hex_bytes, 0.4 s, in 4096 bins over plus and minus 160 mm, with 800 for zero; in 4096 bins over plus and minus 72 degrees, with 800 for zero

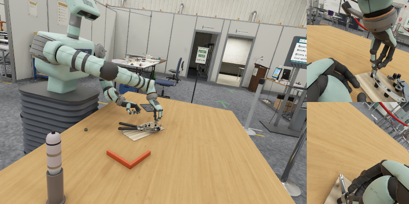R 73 398 936, 0 100 0, 62 0 -79, 3, tips 12 32 104, 20 47 105, 5 47 104. L -49 396 961, 47 50 -72, -84 0 -55, 5, tips 15 -27 90, 15 -52 91, 5 -37 62. Base. Camera 449, 4 30 95, 99 -14 0

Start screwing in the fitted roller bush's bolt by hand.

800800800800800800EC27EB7BB80C80982880E7FF811804800800800800800800F0C800800800800800800800800800800800800
